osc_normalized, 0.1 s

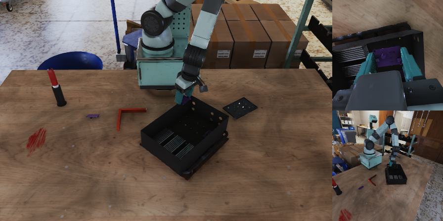R 298 81 169, -13 -14 -98, -71 71 -1, 52. Camera 1176 1 897, -74 1 -67, 1 100 0

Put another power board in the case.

[-0.006, 0.029, -0.025, -0.014, 0.000, 0.021, -0.05]
